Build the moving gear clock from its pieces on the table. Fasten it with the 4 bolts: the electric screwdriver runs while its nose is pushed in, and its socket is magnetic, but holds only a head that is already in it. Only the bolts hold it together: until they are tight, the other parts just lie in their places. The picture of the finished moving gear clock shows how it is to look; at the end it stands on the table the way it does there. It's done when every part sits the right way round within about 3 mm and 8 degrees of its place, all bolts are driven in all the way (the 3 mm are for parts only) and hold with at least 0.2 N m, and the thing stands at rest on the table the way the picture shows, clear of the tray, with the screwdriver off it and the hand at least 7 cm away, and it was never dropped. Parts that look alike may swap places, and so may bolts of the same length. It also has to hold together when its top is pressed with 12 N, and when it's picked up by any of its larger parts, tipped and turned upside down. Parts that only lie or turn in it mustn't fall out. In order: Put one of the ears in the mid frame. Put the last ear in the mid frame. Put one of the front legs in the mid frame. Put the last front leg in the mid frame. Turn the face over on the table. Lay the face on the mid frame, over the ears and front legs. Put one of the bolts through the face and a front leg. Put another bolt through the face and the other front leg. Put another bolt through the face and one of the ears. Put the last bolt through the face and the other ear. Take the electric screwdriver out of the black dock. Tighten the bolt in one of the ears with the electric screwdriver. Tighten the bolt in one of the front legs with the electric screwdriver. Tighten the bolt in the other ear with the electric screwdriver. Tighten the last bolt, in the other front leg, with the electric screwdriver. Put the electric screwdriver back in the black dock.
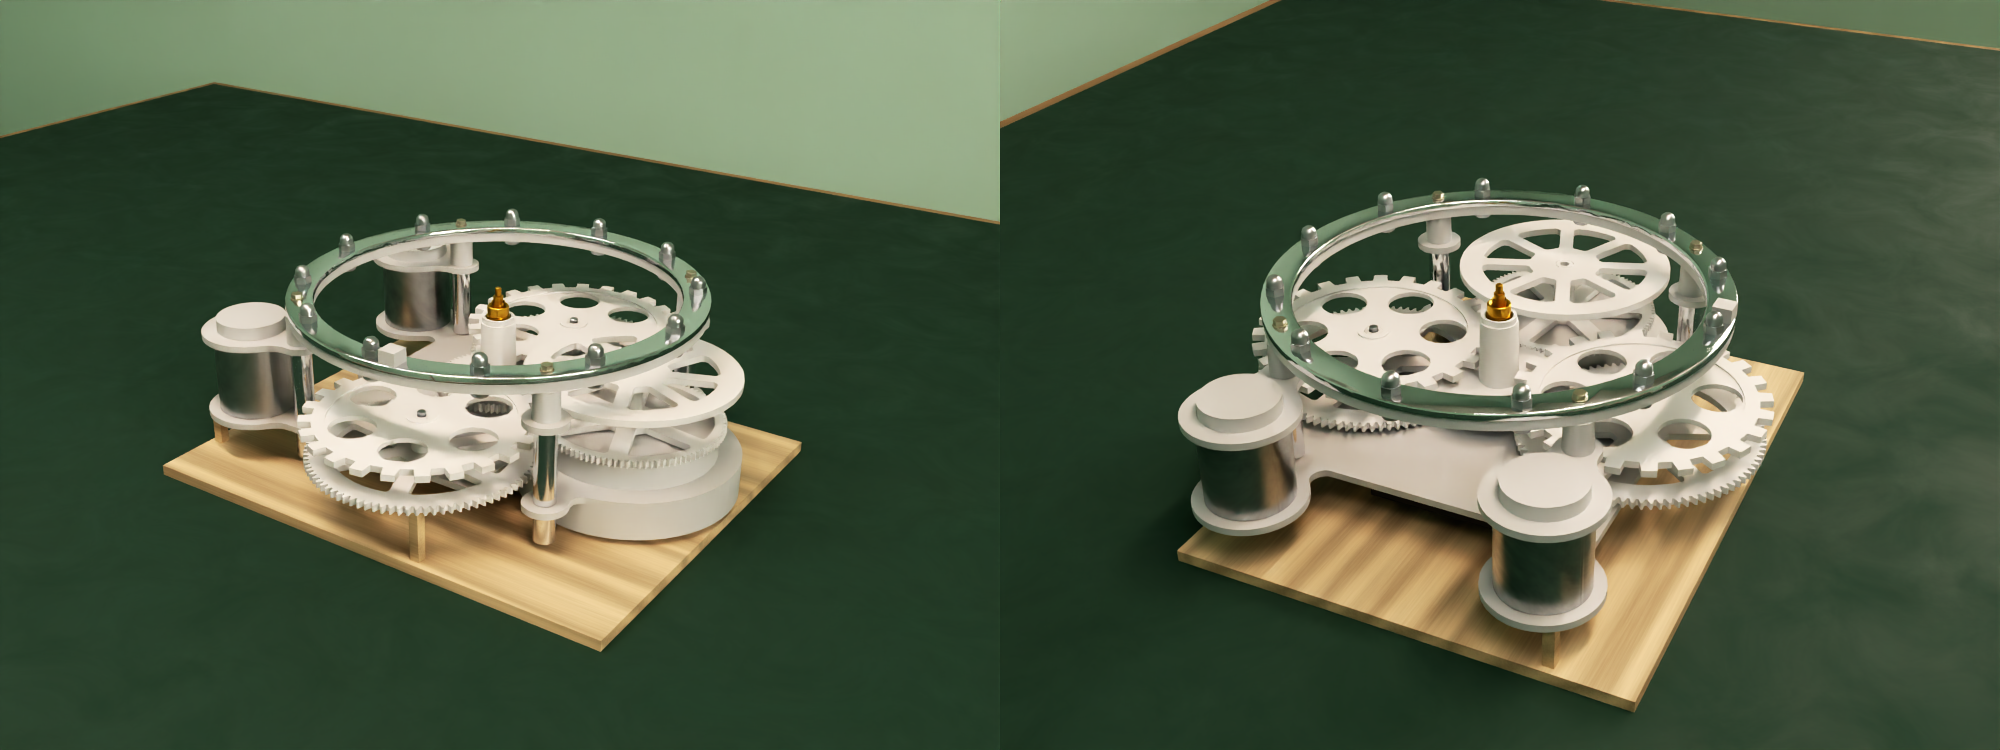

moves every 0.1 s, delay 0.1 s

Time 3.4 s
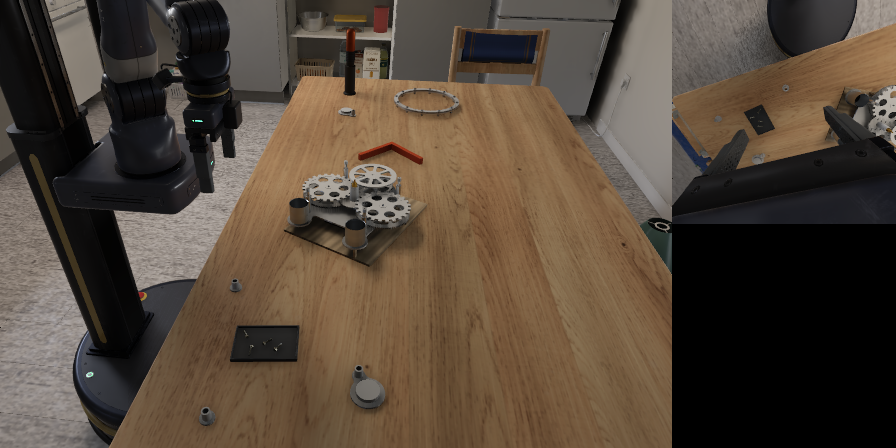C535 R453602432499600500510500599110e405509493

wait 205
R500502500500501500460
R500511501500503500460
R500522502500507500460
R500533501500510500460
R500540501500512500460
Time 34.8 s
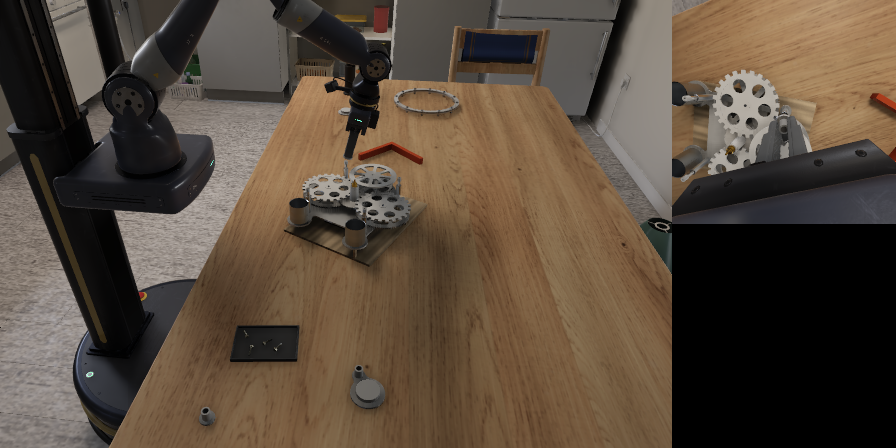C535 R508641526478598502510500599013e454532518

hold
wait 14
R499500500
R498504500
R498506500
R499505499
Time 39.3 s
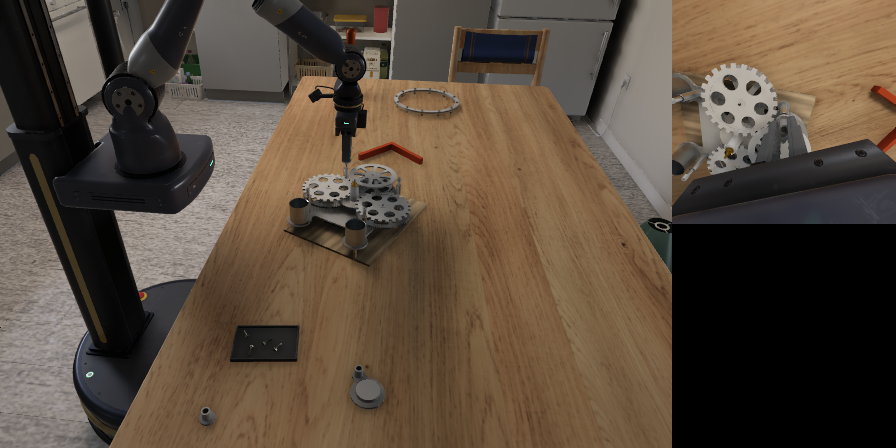C535 R507643526499600500510500600013e447526519

R502498499501500513500
R501498498501500513500
R500499499501500509500
R500500500
R499501500
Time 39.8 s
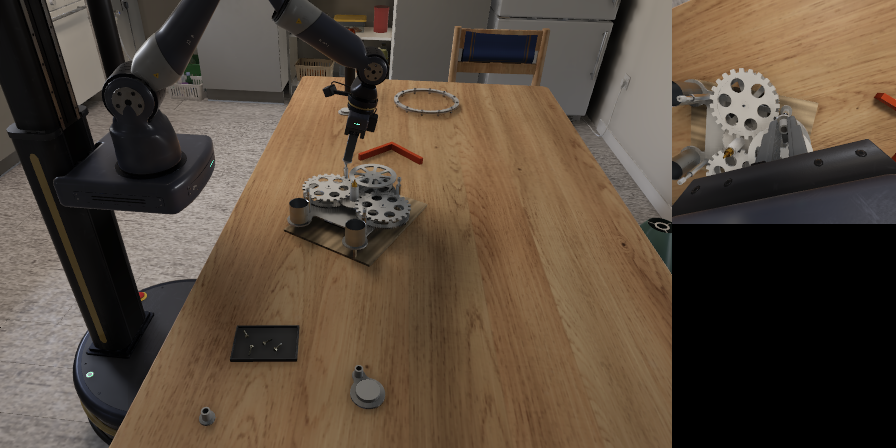C535 R508643526479598501510501599013e454533518

R499502500
hold
R498501500
R497501500
R496501500
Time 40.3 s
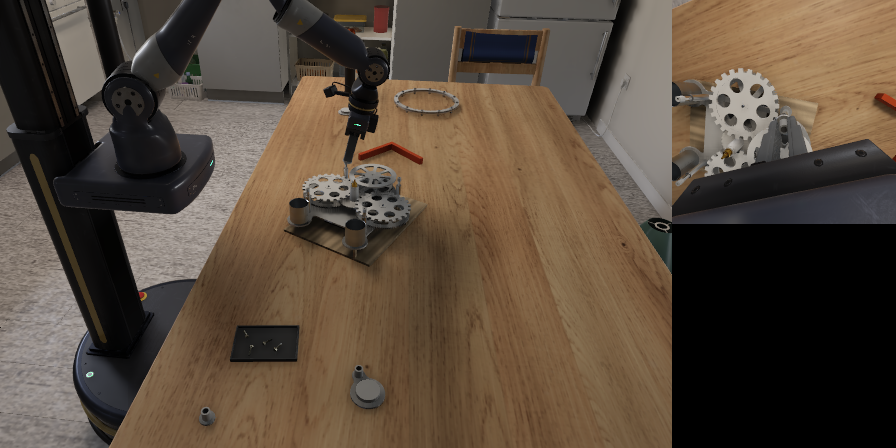C535 R508643526479598501510501599013e455533518

hold
R496501499500500500500
R497501499500500497500
R498501499500500494500
R498500499499500493500
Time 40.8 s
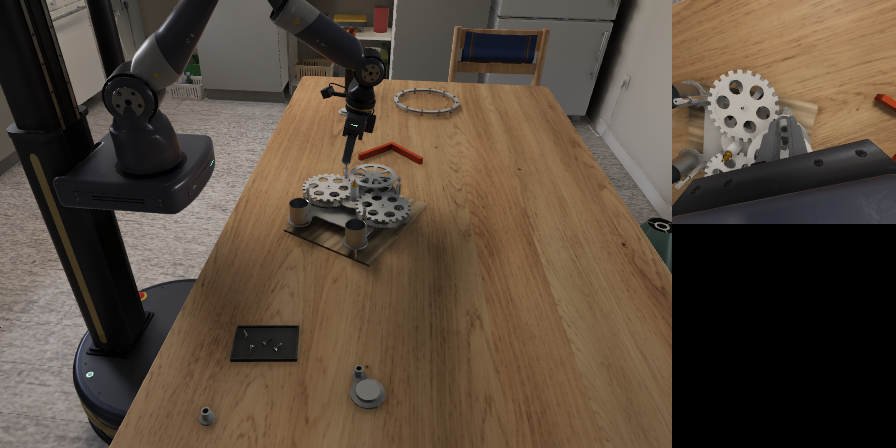C535 R507644526482598502510500599013e453532518

R498500500498500492500
R499500500498500491500
R499500499499500491500
R499500499500500493500
hold
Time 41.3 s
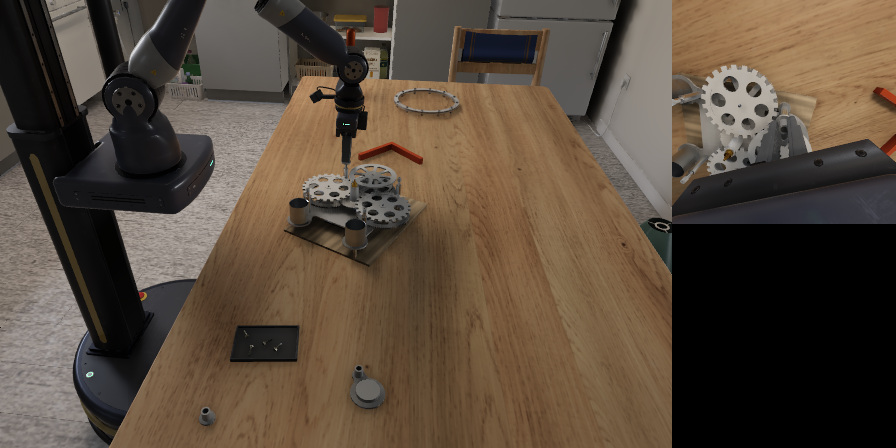C535 R507644526498600500510501599013e448527519

hold
hold
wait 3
R500501500
R500503500
R500504500
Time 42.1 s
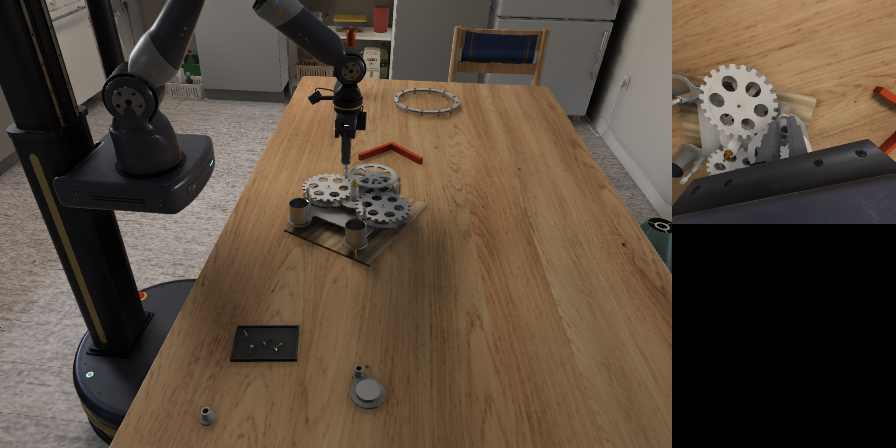C535 R507645526499600500510500599013e447527519

R500505500
R500505500
R500505500
R500503499
R500503500500500500500
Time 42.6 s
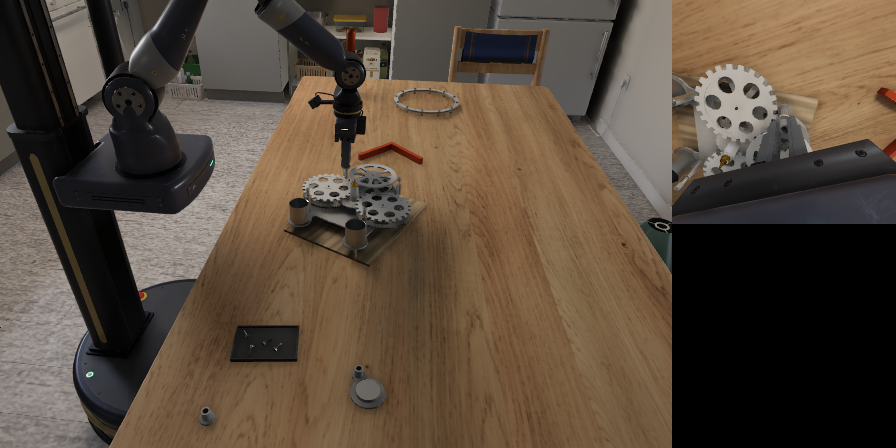C535 R507648526499600500510500599013e449528519

R500502500
R500501500
R500501500
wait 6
R500501500500500500514
R500501500500500500510
hold
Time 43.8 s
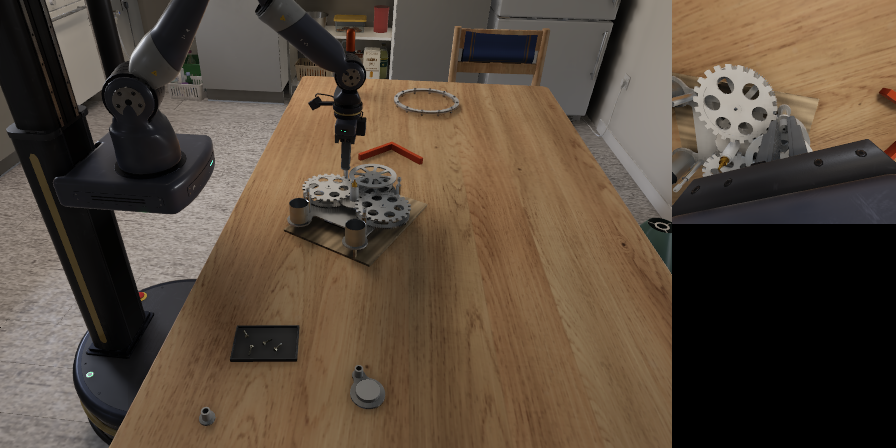C535 R507648526499600499510501599016e449528519

hold
hold
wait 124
R499497499
R499487499
R498476498
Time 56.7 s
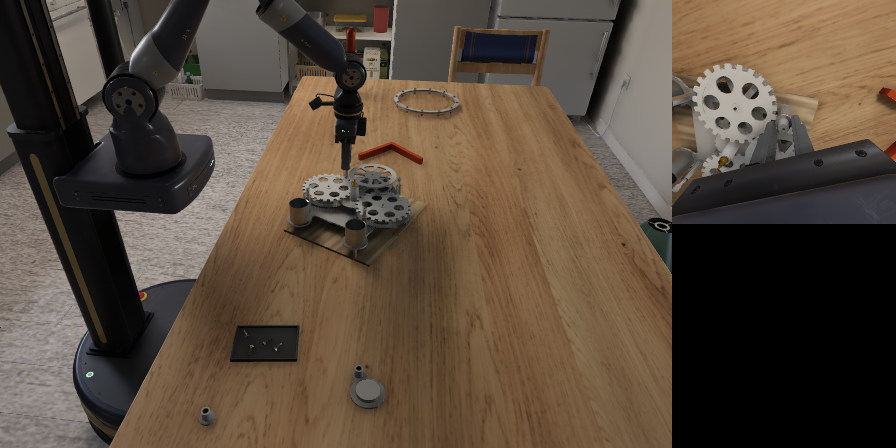C535 R507648526498600499510501599023e449528519

R497472495500501500500
R495476488500502500511
R492487474500505500500
R488495461500507500500
R484500455500508500500
